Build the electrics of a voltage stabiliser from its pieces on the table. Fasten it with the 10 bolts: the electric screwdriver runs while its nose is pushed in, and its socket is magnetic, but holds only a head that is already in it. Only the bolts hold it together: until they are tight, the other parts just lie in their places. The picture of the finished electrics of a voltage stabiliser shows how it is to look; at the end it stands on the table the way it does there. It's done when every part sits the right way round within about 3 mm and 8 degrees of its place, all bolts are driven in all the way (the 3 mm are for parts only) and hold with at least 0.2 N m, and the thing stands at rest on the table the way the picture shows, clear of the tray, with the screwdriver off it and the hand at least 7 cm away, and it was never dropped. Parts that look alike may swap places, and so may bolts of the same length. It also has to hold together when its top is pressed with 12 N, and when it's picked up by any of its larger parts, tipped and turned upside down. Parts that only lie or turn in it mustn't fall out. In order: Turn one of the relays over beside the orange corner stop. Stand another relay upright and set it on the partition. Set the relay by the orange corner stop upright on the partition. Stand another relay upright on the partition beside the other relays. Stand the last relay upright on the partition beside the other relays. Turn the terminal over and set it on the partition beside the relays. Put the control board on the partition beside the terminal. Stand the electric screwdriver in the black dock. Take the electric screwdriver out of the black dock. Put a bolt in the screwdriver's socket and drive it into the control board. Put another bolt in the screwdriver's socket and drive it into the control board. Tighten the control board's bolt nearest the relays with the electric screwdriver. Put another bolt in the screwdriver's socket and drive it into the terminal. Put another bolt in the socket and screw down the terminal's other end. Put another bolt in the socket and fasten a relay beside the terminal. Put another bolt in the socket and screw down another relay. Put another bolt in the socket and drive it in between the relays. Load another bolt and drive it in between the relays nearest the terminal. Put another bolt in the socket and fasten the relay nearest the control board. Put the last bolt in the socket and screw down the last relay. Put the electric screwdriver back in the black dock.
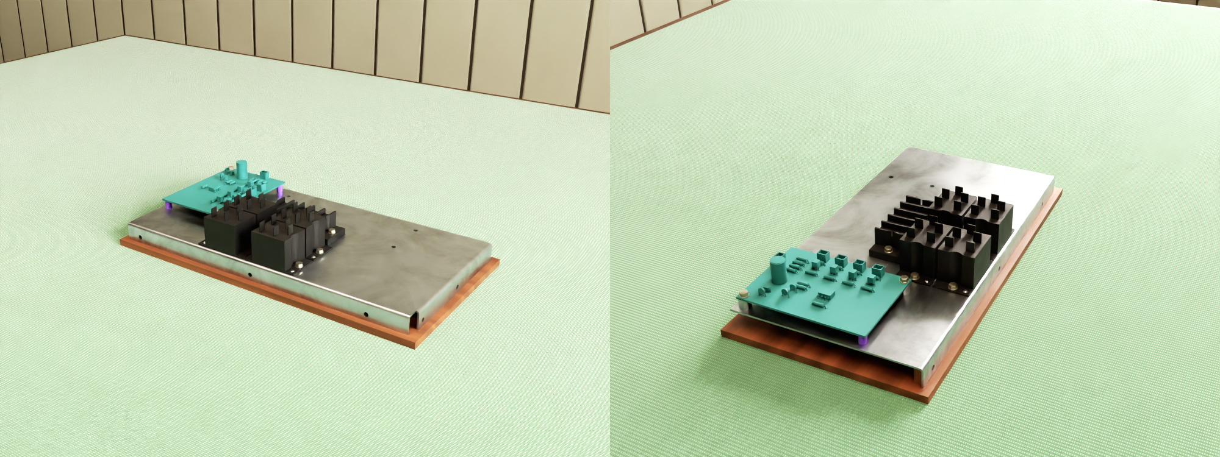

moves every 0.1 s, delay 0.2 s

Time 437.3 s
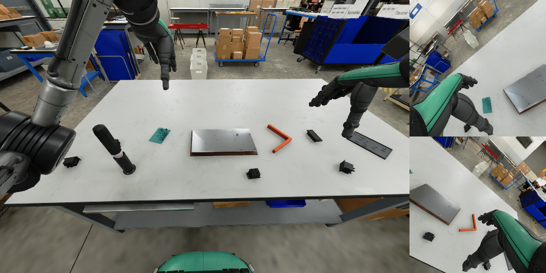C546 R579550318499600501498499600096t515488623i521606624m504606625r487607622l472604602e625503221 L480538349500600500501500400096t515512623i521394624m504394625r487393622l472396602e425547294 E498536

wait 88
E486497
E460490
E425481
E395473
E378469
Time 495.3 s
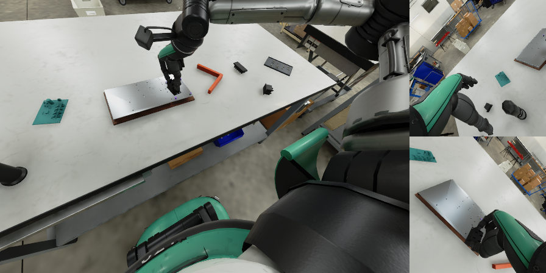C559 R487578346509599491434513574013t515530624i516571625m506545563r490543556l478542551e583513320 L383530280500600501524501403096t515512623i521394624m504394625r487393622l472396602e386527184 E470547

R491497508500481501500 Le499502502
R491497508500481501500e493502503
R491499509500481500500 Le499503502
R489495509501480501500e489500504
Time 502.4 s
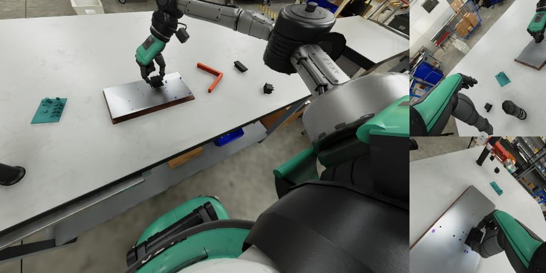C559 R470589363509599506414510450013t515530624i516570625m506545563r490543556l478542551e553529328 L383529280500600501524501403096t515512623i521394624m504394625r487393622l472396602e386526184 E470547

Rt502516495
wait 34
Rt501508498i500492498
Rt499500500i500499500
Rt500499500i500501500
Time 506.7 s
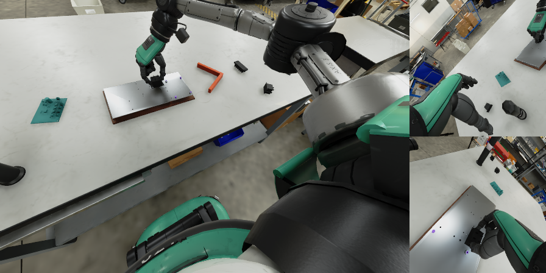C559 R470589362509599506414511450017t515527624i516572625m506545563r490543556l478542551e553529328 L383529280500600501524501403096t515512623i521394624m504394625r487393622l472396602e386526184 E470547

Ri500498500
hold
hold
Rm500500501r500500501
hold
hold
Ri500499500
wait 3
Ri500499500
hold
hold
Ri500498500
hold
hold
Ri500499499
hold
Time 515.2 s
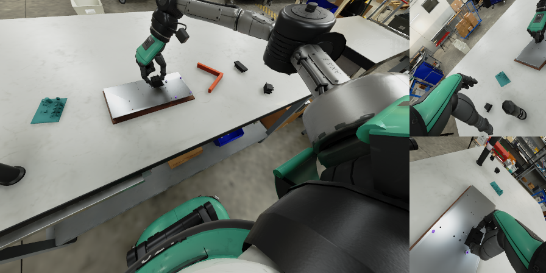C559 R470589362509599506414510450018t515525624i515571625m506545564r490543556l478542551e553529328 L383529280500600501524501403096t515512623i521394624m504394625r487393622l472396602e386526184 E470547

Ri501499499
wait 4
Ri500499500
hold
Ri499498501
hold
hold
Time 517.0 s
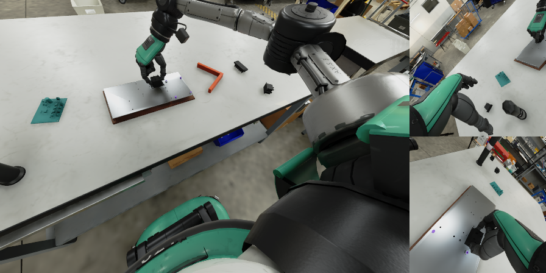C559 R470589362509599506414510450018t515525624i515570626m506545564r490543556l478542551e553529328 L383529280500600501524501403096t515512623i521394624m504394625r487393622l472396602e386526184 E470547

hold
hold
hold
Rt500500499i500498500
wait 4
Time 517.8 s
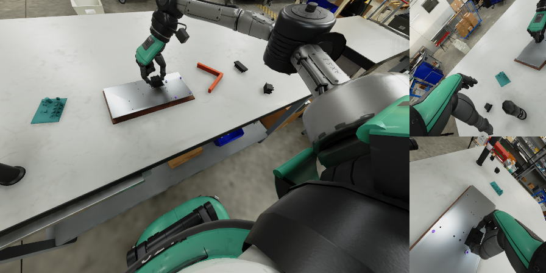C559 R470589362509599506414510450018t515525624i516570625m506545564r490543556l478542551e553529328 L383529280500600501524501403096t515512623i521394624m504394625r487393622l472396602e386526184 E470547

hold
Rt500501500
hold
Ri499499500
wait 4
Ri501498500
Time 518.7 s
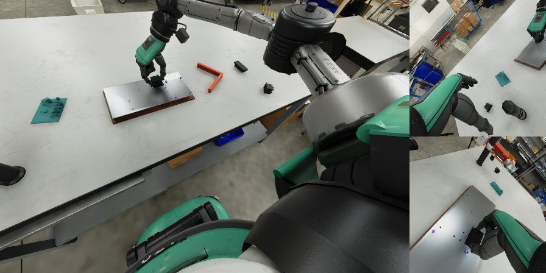C559 R470589362509599506414510450017t515525624i515571625m506545564r490543556l478542551e553529328 L383529280500600501524501403096t515512623i521394624m504394625r487393622l472396602e386526184 E470547

hold
hold
Ri501498499
hold
hold
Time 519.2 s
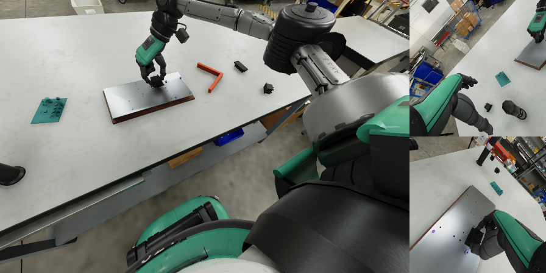C559 R470589362509599506414510450017t515525624i515571626m506545564r490543556l478542551e553529328 L383529280500600501524501403096t515512623i521394624m504394625r487393622l472396602e386526184 E470547

hold
Rt500501500
hold
Ri499499500
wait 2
Ri500498500
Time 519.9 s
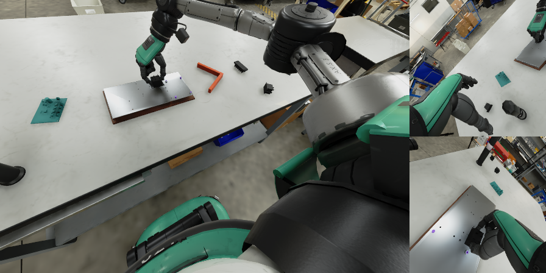C559 R470589362509599506414510450017t515525624i516570625m506545564r490543556l478542551e553529328 L383529280500600501524501403096t515512623i521394624m504394625r487393622l472396602e386526184 E470547

hold
hold
hold
Ri501498500
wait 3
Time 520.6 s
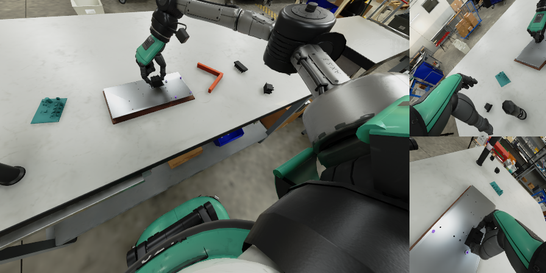C559 R470589362509599506414510450017t515526624i515571625m506545564r490543556l478542551e553529328 L383529280500600501524501403096t515512623i521394624m504394625r487393622l472396602e386526184 E470547

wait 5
Rt501501499
hold
hold
Rt500501500i500498499
hold
hold
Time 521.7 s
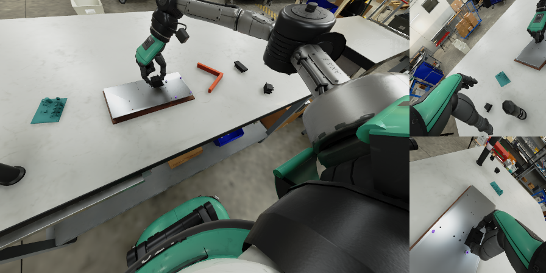C559 R470589362509599506414510450017t515526623i516570625m506545564r490543556l478542551e553529328 L383529280500600501524501403096t515512623i521394624m504394625r487393622l472396602e386526184 E470547

hold
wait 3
Ri500499500
hold
hold
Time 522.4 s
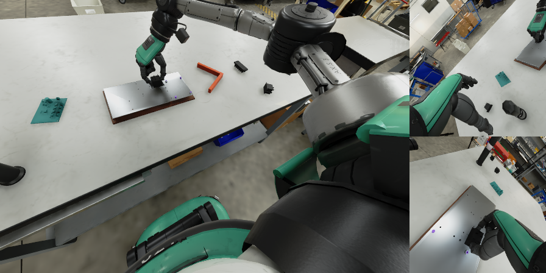C559 R470589362509599506414510450017t515525624i516570625m506545564r490543556l478542551e553529328 L383529280500600501524501403096t515512623i521394624m504394625r487393622l472396602e386526184 E470547

hold
Ri500498500
Rt500501501
hold
Ri500498500
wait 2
Rt500501499
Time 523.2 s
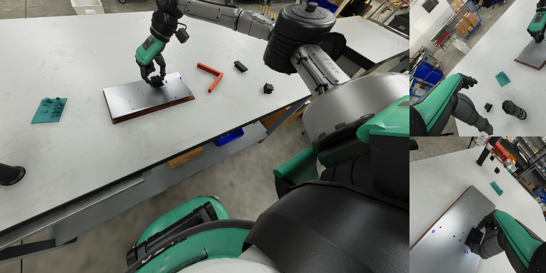C559 R470589362509599506414510450017t515526625i515570625m506545564r490543556l478542551e553529328 L383529280500600501524501403096t515512623i521394624m504394625r487393622l472396602e386526184 E470547

hold
hold
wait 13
R500495500
R500490500e501492500
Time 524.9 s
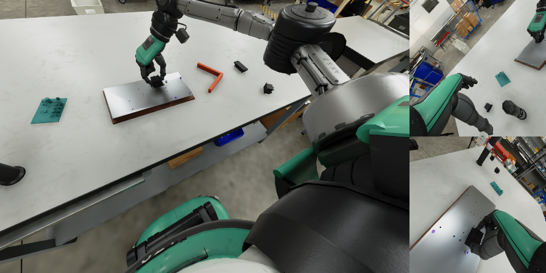C559 R470589362509599506414510450017t515526624i515570625m506545564r490543556l478542551e553529328 L383529280500600501524501403096t515512623i521394624m504394625r487393622l472396602e386526184 E470547

R500485499
R501482499
R501478499
R501479500
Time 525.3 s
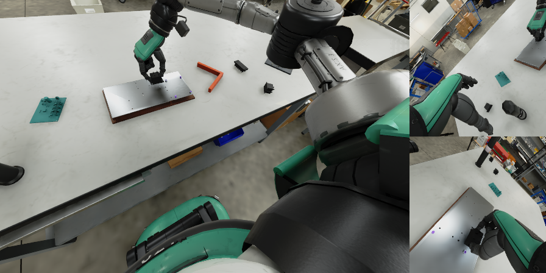C560 R471584362509599506414510450017t515525624i515570625m506545564r490543556l478542551e553526328 L383529279500600501524501403096t515512623i521394624m504394625r487393622l472396602e386526184 E470547

R500486500i501499499
hold
hold
hold
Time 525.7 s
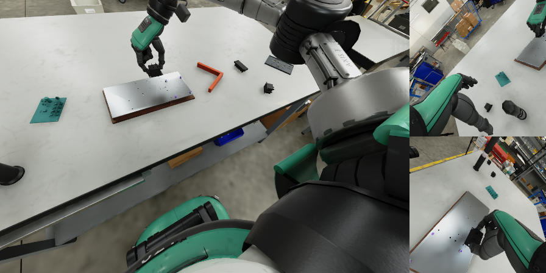C560 R471578362508599506414510450017t515525624i516570625m506545564r490543556l478542551e554524328 L383529279500600501524501403096t515512623i521394624m504394625r487393622l472396602e386526184 E470547

Ri500499500
hold
hold
hold
hold
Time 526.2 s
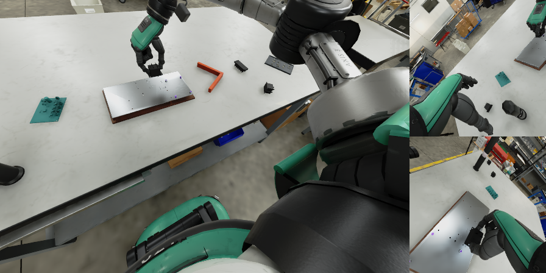C560 R471578362509599506414510450018t515525624i516571625m506545564r490543556l478542551e554524328 L383529279500600501524501403096t515512623i521394624m504394625r487393622l472396602e386526184 E470547

B499499500
Ri499498501 B499497500
B498496500
R501499500 B498495500
Rt500502500 B497495500
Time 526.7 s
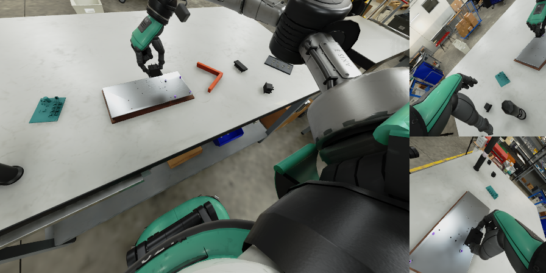C559 R471578362509599506414511450017t515525624i515571626m506545564r490543556l478542551e554524328 L383529279500600501524501403096t515512623i521394624m504394625r487393622l472396602e386526184 E470547

Ri500499499 B497494500
B496493500
B496491500
B496491500
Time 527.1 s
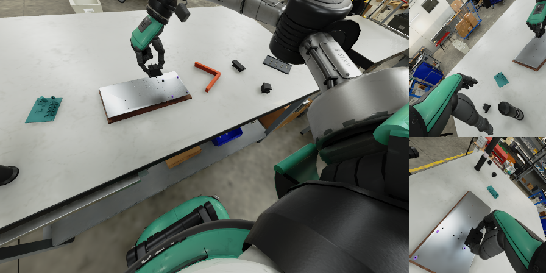C559 R471578362509599506414511450017t515526624i515570626m506545564r490543556l478542551e554524328 L383529279500600501524501403096t515512623i521394624m504394625r487393622l472396602e386526184 E470547

Ri501499500 B495491500
B495491500
B495490501
B495490501
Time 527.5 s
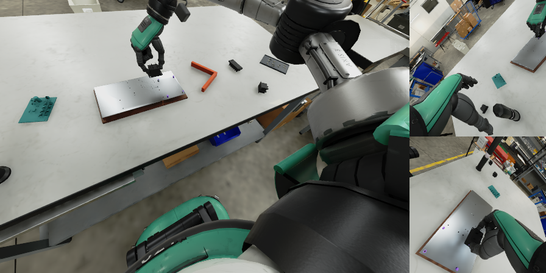C560 R471578362509599506414510450017t515526624i515571625m506545564r490543556l478542551e553524328 L383529279500600501524501403096t515512623i521394624m504394625r487393622l472396602e385526184 E470547

Ri500498499 B495490500
Rt499501499 B496491499
B496491500
B496491500
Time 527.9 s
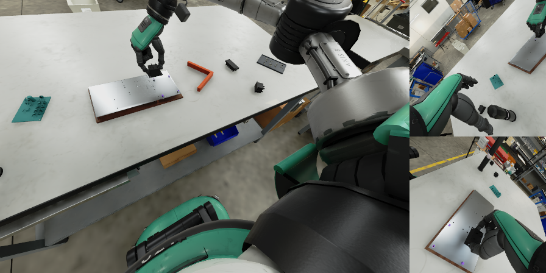C560 R471578362509599506414510450017t515526624i516571625m506545564r490543556l478542551e553524328 L383529279500600501524501403096t515512623i521394624m504394625r487393622l472396602e385526184 E470547

Rt500501500 B496492500
B496493500
B497494500
Rt501501500i500499500 B498495500
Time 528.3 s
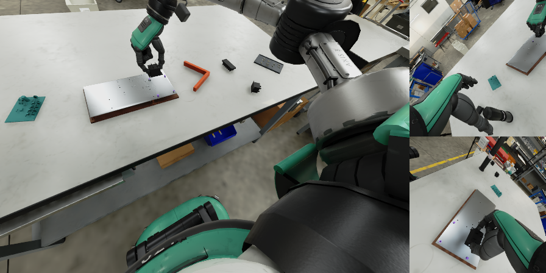C560 R471578362509599506414510450017t514525624i516570625m506545564r490543556l478542551e553524328 L383529279500600501524501403096t515512623i521394624m504394625r487393622l472396602e385526184 E470547

B498496500
Rt501502500i500499501
B499499500
hold
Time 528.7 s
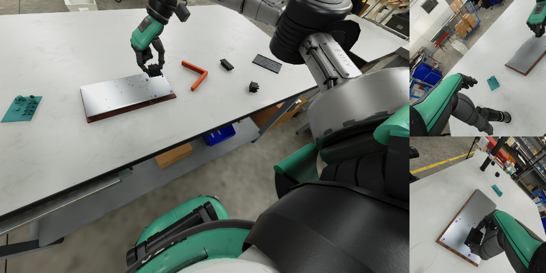C560 R471578362509599506414510450018t515525624i516570625m506545564r490543556l478542551e554524328 L383529279500600501524501403096t515512623i521394624m504394625r487393622l472396602e386526184 E470547

B499499500
B499498500
Rt500501500 B499496500
B498495500
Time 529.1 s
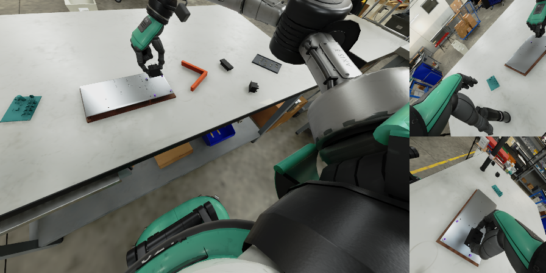C560 R471578362509599506414511450017t515526624i515571626m506545564r490543556l478542551e554524328 L383529279500600501524501403096t515512623i521394624m504394625r487393622l472396602e386526184 E470547

Ri500498499 B497495501
B497494501
B497493500
Ri501498499 B496492500
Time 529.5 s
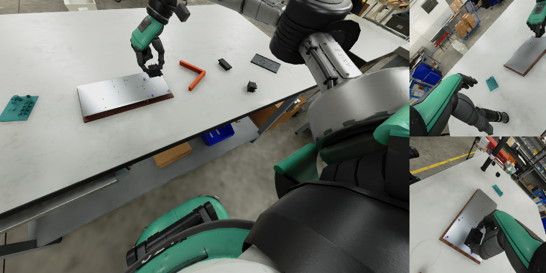C560 R471578362509599506414510450017t515526624i515570625m506545564r490543556l478542551e553524328 L383529279500600501524501403096t515512623i521394624m504394625r487393622l472396602e385526184 E470547

B495492500
B495491500
Rt500501499i500499500 B495490500
B495490500
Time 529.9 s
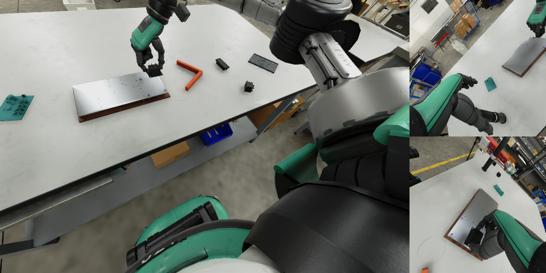C560 R471578362509599506414510450017t515525624i516570625m506545564r490543556l478542551e553524328 L383529279500600501524501403096t515512623i521394624m504394625r487393622l472396602e385526184 E470547

B495490500
B496490500
B496491500
B496491500
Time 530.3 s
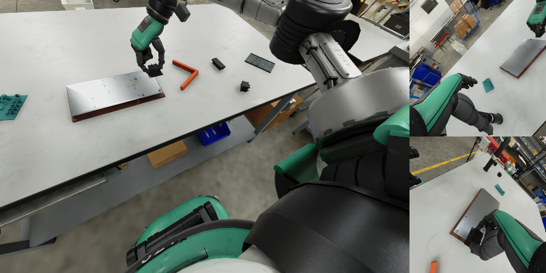C560 R471578362509599506414511450017t515525624i516570625m506545564r490543556l478542551e553524328 L383529279500600501524501403096t515512623i521394624m504394625r487393622l472396602e385526184 E470547

Ri500499500 B495491500
B496492500
Rt500501500 B496493500
B497494500
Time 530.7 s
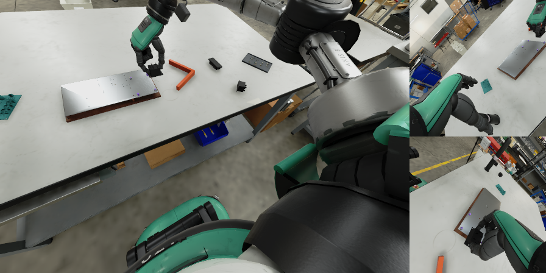C560 R471578362509599506414510450017t515525624i516570625m506545564r490543556l478542551e553524328 L383529279500600501524501403096t515512623i521394624m504394625r487393622l472396602e385526184 E470547

B497495500
B498496500
B498496501
Rt500502501
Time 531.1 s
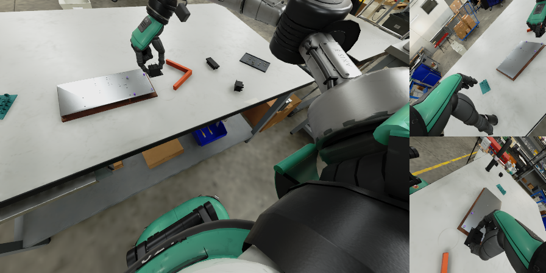C560 R471578362509599506414510450017t515525624i516570625m506545564r490543556l478542551e554524328 L383529279500600501524501403096t515512623i521394624m504394625r487393622l472396602e386526184 E470547

hold
Ri499499500
B499498500
B499497500
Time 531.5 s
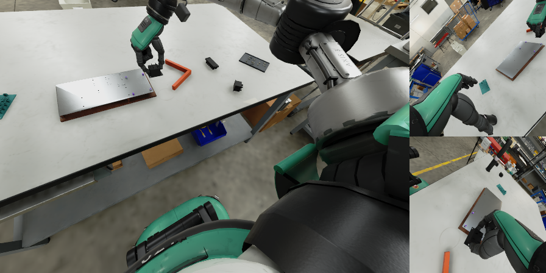C560 R471578362509599506414510450017t515526625i516571625m506545564r490543556l478542551e554524328 L383529279500600501524501403096t515512623i521394624m504394625r487393622l472396602e386526184 E470547

Rt500501499i500498500 B498496500
B497495500
Ri501498500 B497494500
B497493500
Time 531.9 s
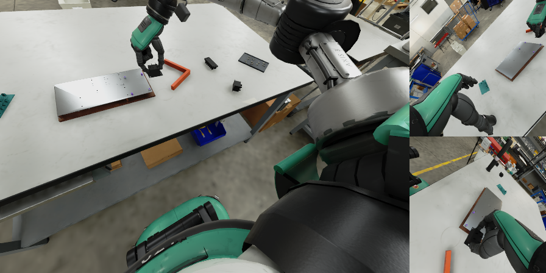C560 R471578362509599506414510450017t515526624i515571625m506545564r490543556l478542551e553524328 L383529279500600501524501403096t515512623i521394624m504394625r487393622l472396602e385526184 E470547

B496492500
B495491500
B496491500
B496491500
